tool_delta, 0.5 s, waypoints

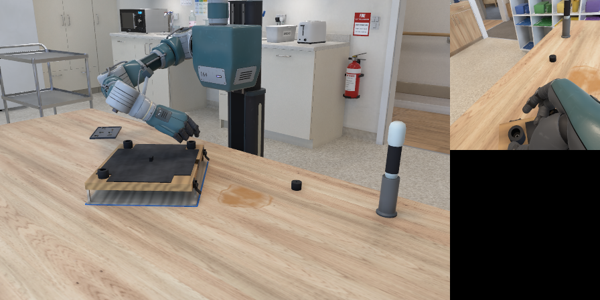R -114 359 1210, 33 70 63, 88 0 -47, 29, tips 15 16 124, 15 77 125, 6 43 74, -10 40 66, -21 39 60. Base. Camera 472, 0 32 95, 100 1 0

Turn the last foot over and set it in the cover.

R514500487500500500499t500500500i500500500m500500500r500500500l500500499 B500500500
